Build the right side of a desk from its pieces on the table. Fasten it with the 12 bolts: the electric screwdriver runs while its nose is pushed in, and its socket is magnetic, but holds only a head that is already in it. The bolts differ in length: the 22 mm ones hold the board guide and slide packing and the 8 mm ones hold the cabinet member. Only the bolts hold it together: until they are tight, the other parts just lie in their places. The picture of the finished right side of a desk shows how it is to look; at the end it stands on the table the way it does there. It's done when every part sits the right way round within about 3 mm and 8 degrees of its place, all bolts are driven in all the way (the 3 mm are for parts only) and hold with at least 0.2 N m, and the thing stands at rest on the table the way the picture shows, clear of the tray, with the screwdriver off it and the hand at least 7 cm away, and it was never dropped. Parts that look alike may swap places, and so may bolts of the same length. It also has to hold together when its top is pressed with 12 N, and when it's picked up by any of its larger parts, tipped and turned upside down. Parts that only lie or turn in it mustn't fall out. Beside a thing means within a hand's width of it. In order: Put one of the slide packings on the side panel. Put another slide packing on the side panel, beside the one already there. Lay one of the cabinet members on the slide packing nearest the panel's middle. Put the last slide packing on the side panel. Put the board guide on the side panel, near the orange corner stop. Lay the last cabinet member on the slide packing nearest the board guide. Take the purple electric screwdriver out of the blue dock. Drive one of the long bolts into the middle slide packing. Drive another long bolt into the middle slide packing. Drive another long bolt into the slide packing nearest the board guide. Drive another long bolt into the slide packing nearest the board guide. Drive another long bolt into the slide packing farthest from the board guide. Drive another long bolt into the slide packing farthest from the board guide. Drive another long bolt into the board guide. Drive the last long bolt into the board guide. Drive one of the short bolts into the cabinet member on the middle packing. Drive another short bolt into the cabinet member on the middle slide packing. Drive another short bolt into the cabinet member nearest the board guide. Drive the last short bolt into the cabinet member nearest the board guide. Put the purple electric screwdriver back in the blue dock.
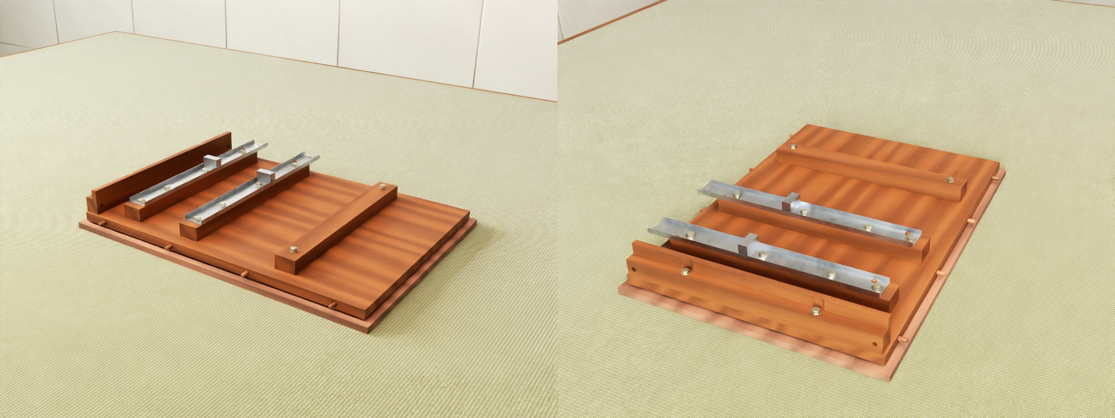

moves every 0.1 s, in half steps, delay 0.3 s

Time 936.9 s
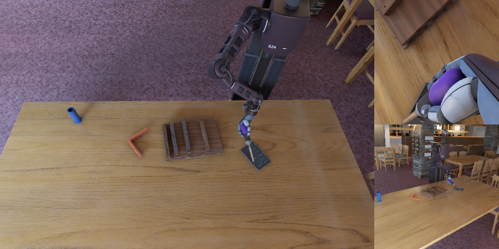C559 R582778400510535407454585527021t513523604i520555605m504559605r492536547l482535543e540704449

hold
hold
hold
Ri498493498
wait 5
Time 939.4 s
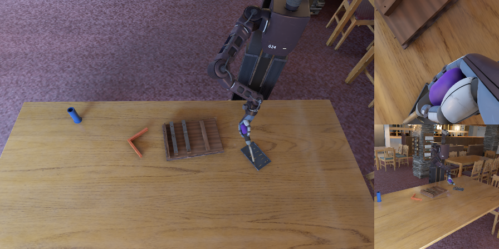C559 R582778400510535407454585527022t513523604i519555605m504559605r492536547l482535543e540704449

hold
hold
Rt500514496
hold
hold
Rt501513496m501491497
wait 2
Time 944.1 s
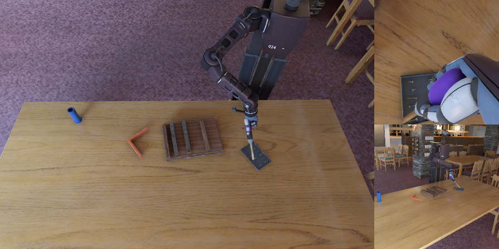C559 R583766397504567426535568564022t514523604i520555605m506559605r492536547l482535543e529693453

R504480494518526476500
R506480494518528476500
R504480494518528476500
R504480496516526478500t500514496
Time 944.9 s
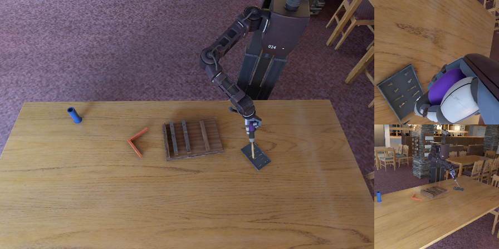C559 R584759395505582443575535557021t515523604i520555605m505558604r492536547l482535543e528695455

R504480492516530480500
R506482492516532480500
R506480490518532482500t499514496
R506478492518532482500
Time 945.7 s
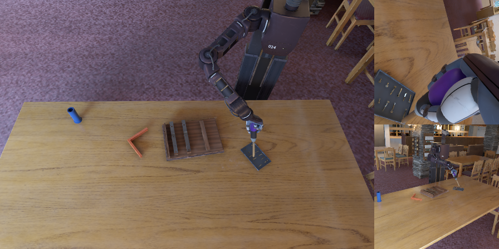C559 R585752392508592461597501523021t514523604i520555605m505558604r492536547l482535543e527696456

R508474482522534488500
R508476484520534490500
R506476484520534490500
R508474484520534492500
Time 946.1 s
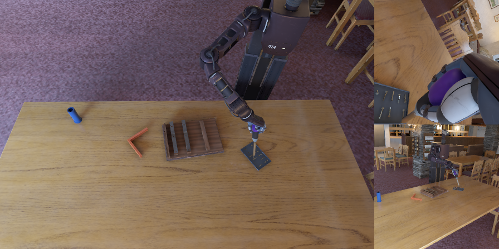C559 R586748389509596473600491501021t514523604i520555605m505558604r492536547l482535543e528693454

R508476482520534492500
R510478482520534494500t499514496
R510480482518534496500e508474486
R506480482518534496500
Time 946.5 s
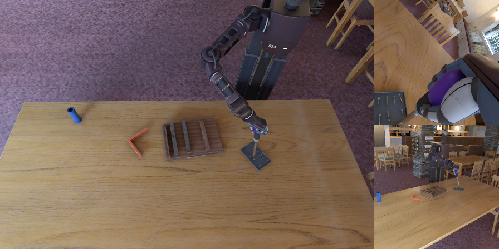C559 R587744385510598485596486477021t514523604i520555605m505558604r492536547l482535543e529691453

R506480482518536496500
R508478482518536498500
R510480482518536500500
R508482482518538500500
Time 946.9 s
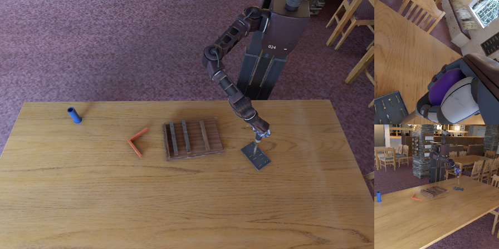C559 R588740381512599497586488450021t513523604i520555605m505558604r492536547l482535543e531686450

R508484482518538502500e520462484
R500484486516536502500
R490486494514530502500
R472492508510524502500
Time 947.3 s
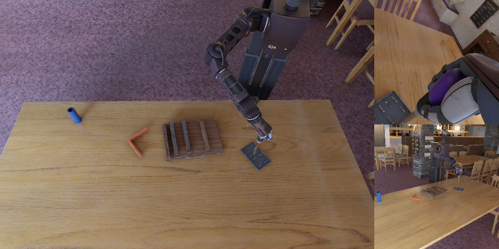C559 R589738378512599505573495432021t513523604i520555605m505558604r492536547l482535543e534680447

R450492523506518502500t501514496e470480524
R429496535504512502500
R415498545502508500500
R409502553500506500500
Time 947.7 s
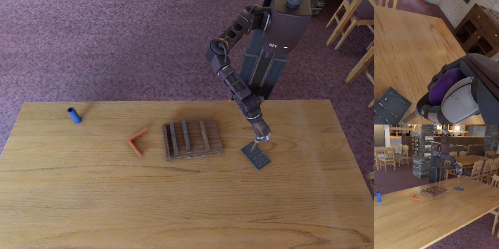C559 R584736379512599511560501420021t513523604i520555605m505558604r492536547l482535543e532675448

R405498553500506500500e441498571
R407498553500506500500
R407498553
R409502557500504502500
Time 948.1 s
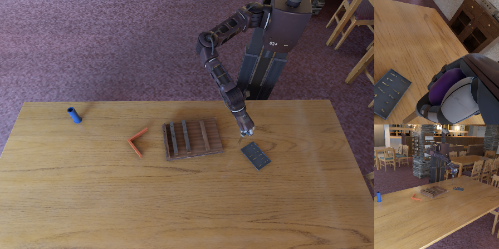C559 R566736388513599511556502417021t513523604i520555605m505558604r492536547l482535543e520675461

R411496553500506502500
R413498549502506500500
R413498549502506500500
R409498553500504500500
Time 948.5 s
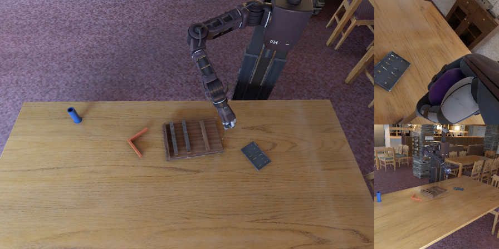C559 R547737398513599510553502415021t513523604i520555605m505558604r492536547l482535543e512675475

R405498555500506500500
R403498555500506500500e483512560
R407498555500506502500
R407498555500506502500
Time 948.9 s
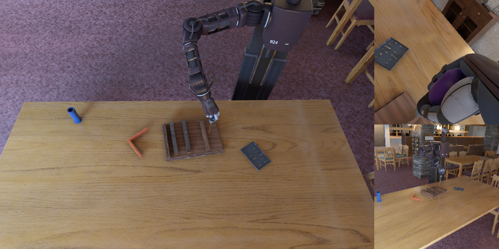C559 R529737408514599510549502413021t513523604i520555605m505558604r492536547l482535543e507676488

R413498549
R421508545500504500500
R437518537500504500500
R450530529
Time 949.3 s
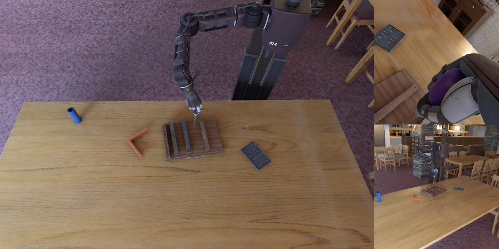C559 R510737418514599509546502411021t513523604i520554605m505558604r492536547l482535543e505678498

R470532516
R490530506502502502500
R500520500
hold
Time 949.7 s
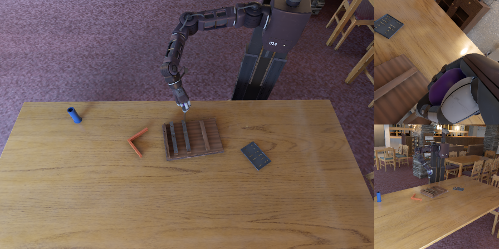C559 R499743424514599509544502410021t513523604i520554605m505558604r492536547l482535543e505680499

hold
hold
hold
Ri498493498
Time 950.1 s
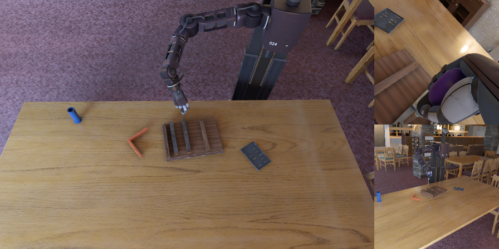C559 R499746424514599509544503410021t513523604i520554605m505558604r492536547l482535543e505681498

hold
hold
hold
hold
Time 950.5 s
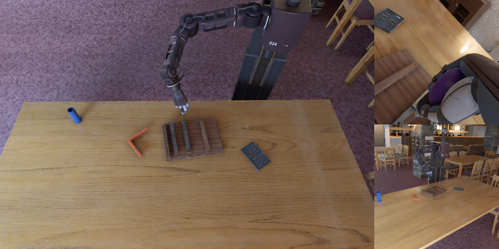C559 R499746424514599509544503410021t513523604i519555605m505558604r492536547l482535543e505681498

hold
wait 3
Rt500514496
hold
hold
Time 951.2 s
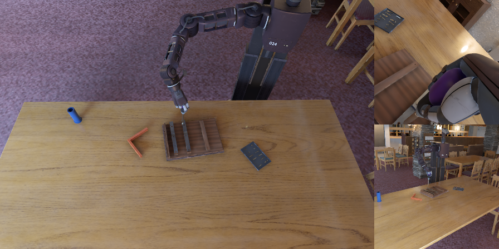C559 R499745424514599509544503410021t513523604i519555605m505558604r492536547l482535543e505681498

hold
hold
hold
hold
hold
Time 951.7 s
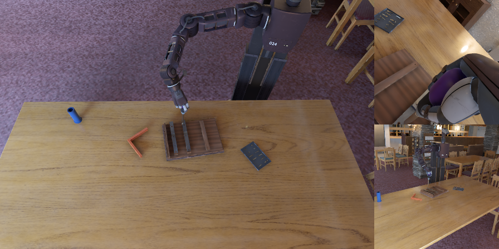C559 R499745424514599509544503410021t513523604i519555605m505558604r492536547l482535543e505681498

Rm500493498
hold
hold
hold
hold
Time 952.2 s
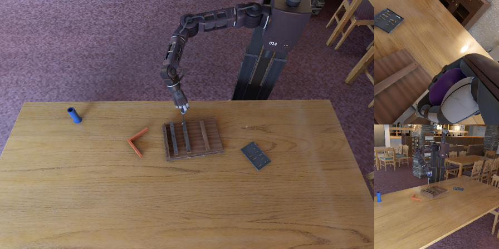C559 R499745424514599509544503410021t513523604i519555605m505559605r492536547l482535543e505681498

hold
hold
hold
hold
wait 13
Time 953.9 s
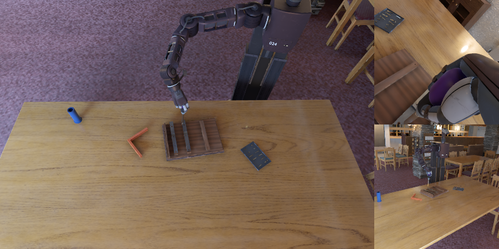C559 R499745424514599509544503410021t513523604i519555605m505559605r492536547l482535543e505681498

hold
hold
hold
hold
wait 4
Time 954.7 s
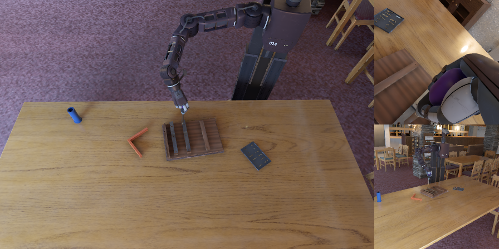C559 R499745424514599509544503410021t513523604i519555605m505559605r492536547l482535543e505681498

hold
hold
hold
hold
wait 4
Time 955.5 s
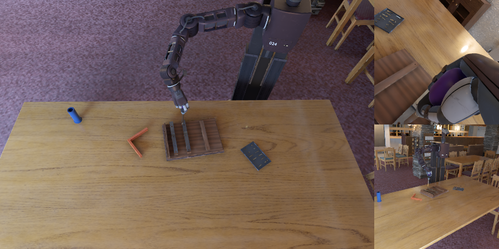C559 R499745424514599509544503410021t513523604i519555605m505559605r492536547l482535543e505681498

hold
hold
hold
hold
hold
Ri500493498
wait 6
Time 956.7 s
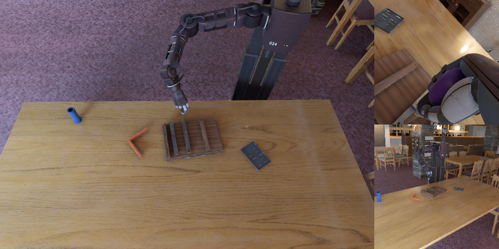C559 R499745424514599509544503410021t513523604i520554605m505559605r492536547l482535543e505681498

hold
hold
hold
hold
Rt501514496
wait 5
